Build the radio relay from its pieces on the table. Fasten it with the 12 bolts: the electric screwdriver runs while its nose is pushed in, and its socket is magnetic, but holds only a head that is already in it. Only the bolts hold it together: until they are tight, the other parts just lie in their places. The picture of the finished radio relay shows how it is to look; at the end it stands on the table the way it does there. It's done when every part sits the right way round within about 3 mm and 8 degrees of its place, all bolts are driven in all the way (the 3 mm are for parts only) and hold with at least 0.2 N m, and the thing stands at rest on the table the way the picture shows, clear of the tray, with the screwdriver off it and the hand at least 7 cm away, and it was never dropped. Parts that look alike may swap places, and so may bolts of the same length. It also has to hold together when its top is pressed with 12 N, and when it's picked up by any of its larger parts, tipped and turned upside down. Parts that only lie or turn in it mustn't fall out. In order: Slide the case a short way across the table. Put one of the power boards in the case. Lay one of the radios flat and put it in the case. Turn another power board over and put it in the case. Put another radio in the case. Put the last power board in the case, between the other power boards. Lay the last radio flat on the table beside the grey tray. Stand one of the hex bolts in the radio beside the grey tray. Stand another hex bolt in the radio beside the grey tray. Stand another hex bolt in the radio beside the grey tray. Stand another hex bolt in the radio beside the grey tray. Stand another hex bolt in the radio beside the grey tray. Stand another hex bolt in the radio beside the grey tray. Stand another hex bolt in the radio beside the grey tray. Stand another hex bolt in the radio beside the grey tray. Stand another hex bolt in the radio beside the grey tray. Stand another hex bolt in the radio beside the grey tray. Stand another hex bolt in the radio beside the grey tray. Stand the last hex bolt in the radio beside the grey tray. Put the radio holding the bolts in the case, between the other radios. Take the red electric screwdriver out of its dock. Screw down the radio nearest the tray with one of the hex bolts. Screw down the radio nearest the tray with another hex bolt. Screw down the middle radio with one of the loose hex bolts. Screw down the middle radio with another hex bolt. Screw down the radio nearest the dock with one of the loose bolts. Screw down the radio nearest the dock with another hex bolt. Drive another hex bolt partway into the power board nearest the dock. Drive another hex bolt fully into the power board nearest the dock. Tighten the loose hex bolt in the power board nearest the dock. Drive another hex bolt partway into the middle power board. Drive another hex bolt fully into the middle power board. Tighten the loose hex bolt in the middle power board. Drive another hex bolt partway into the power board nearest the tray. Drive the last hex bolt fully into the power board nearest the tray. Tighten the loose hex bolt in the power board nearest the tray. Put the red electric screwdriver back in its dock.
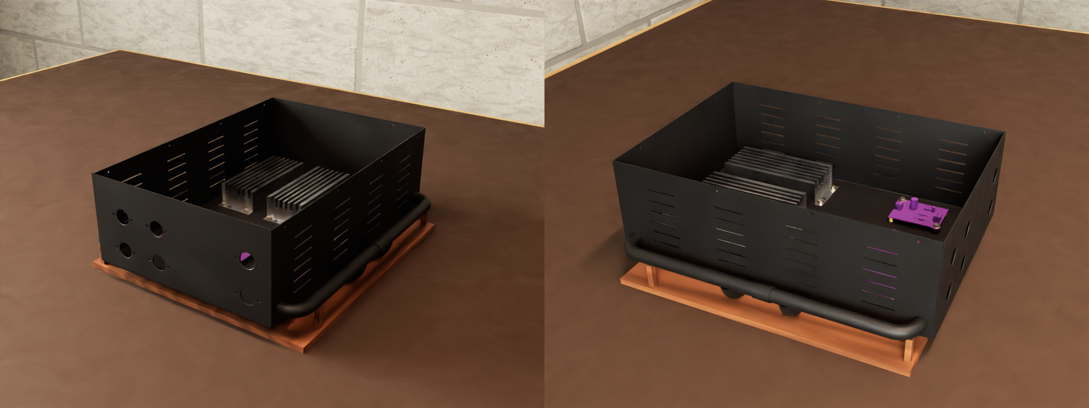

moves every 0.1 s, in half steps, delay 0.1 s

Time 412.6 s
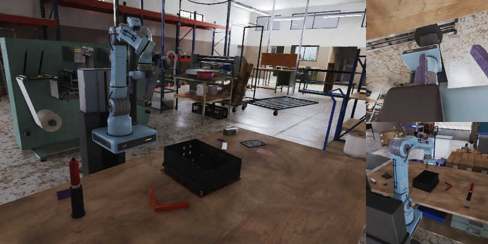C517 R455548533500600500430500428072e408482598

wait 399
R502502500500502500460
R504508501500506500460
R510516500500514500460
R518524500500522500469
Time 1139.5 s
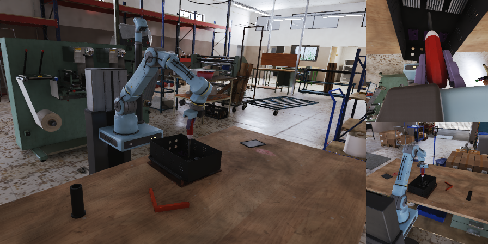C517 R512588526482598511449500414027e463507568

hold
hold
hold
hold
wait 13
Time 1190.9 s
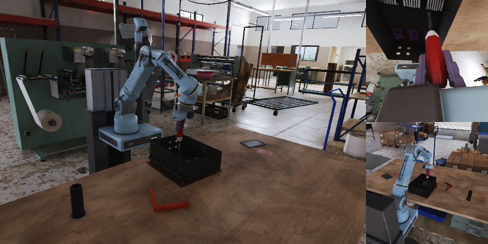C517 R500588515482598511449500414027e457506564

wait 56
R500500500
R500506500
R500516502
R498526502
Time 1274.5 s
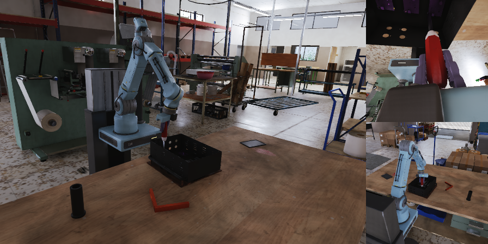C517 R480598540482598511449500414027e446494578

hold
R500508500
hold
hold
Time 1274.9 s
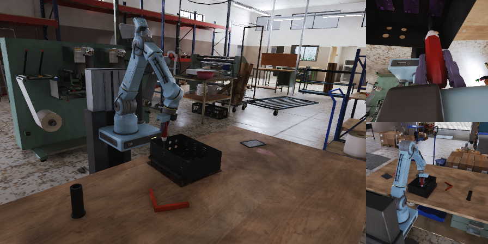C517 R480598540482598511449500414027e446494578

hold
hold
hold
hold
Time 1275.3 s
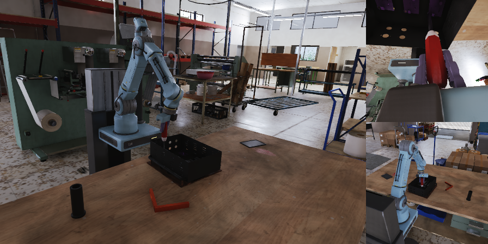C517 R480598540482598511449500414027e446494577

hold
hold
hold
R500508500
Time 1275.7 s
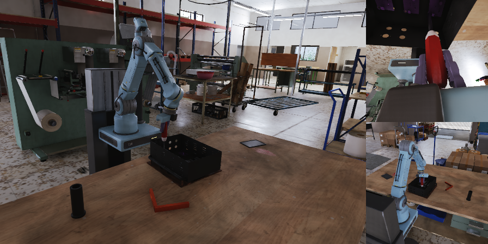C517 R480598540482598511449500414027e446494577

hold
hold
hold
hold
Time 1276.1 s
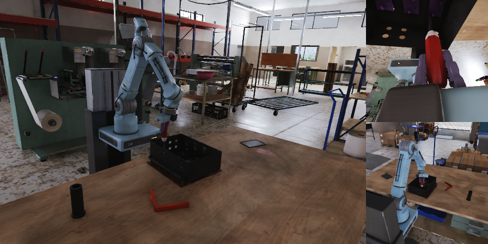C517 R480599540482598511449500414027e446494577

hold
hold
hold
hold
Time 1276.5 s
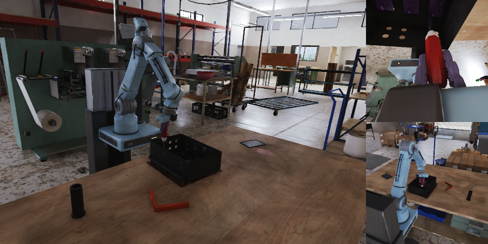C517 R480599540482598511449500414027e446494577

hold
hold
hold
hold
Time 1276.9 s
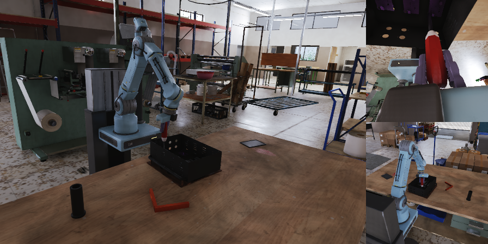C517 R480599540482598511449500414027e446494577

R500504500
R498500500
R498498500
R498498500
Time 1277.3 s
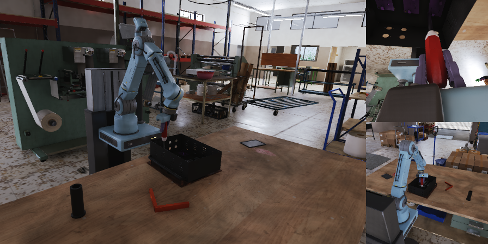C517 R480598540482598511449500414027e446494578

hold
hold
hold
hold
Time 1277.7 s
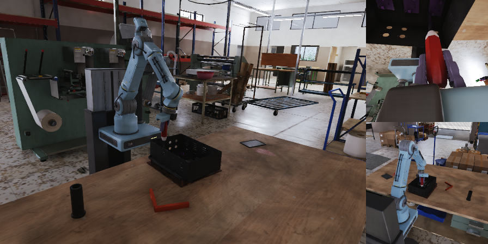C517 R480598540482598511449500414027e445494578

hold
hold
hold
hold
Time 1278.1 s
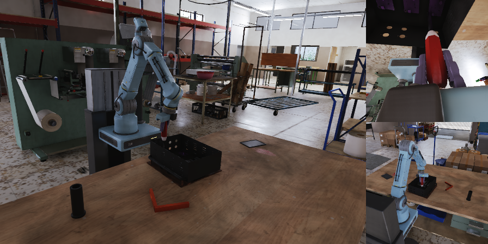C517 R480598540482598511449500414027e445494578

hold
hold
hold
hold
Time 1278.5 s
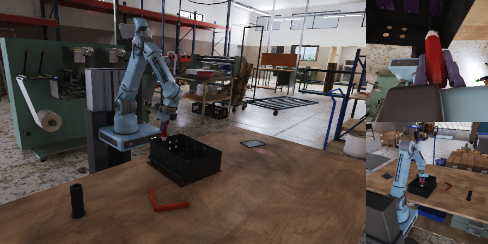C517 R480598540482598511449500414027e445494578

hold
hold
R500500500
R500490500
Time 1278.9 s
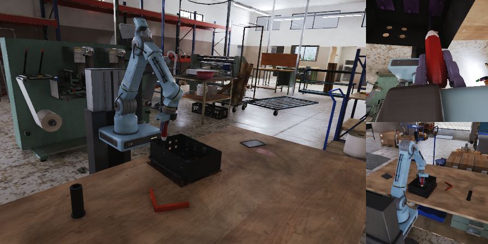C517 R480598540482598511449500414027e445494578

R501480496
R501474476
R504476452
R504488440
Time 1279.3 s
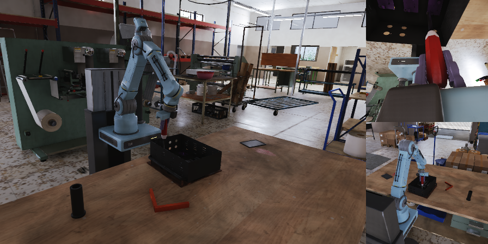C517 R480594538482598511449500414027e445493578

R504498440
R503510456
R500520480
R501520496
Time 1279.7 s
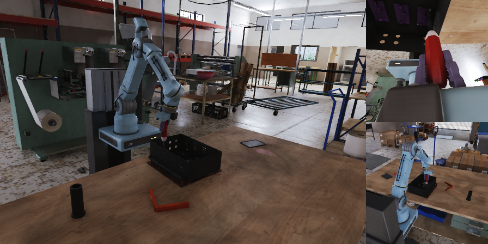C517 R481594526482598511449500414027e447497572

R500516500
R500512500
R500514502
R502514500
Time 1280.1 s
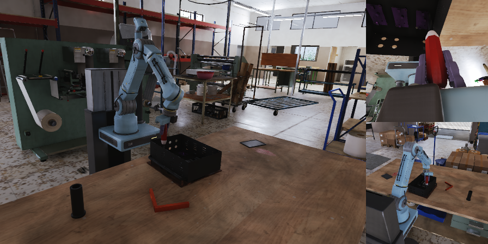C517 R481597525482598511449500414027e448498570

hold
hold
hold
R500508500
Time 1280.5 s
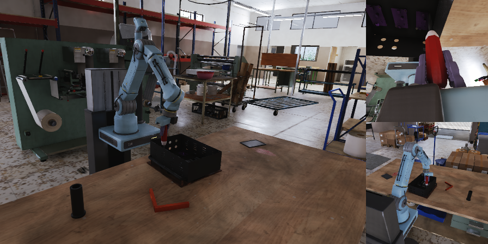C517 R481598525482598511449500414027e448498570

hold
hold
hold
hold
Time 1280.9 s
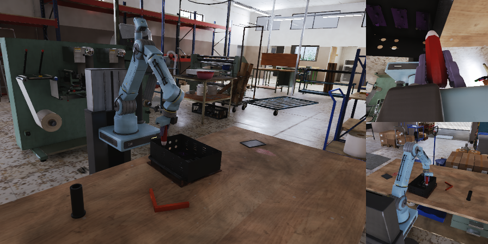C517 R481598525482598511449500414027e448499569

R500508502
hold
hold
hold
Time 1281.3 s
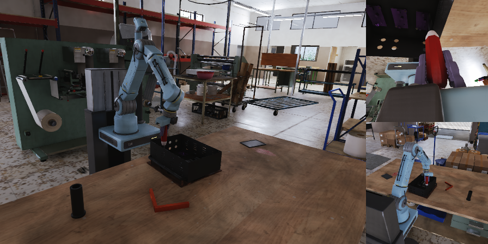C517 R481598526482598511449500414027e448499570

hold
R500508500
hold
hold
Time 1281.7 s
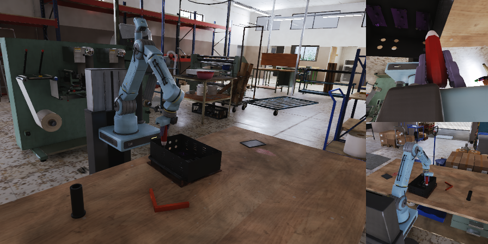C517 R481599526482598511449500414027e449499570

hold
hold
hold
hold
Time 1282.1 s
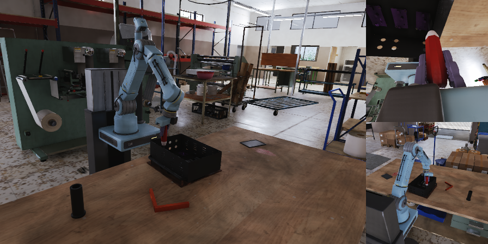C517 R481599525482598511449500414027e449499569

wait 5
R500504500
R500502500
R500500500
R500498500
hold
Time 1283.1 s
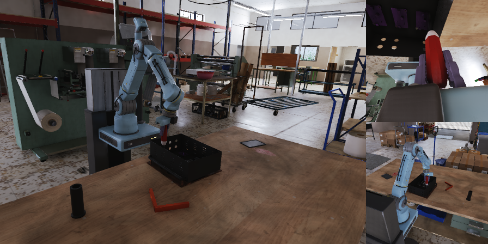C517 R481598525482598511449500414027e448498570

hold
hold
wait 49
R500496500
R500486502
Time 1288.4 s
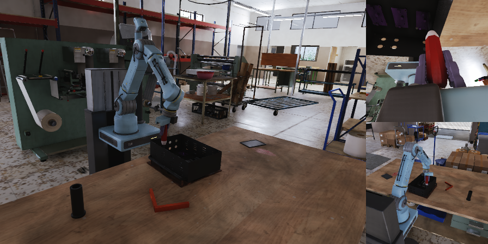C517 R481598525482598511449500414027e448498570

R500466502
R500444500
R514440491
R538450481
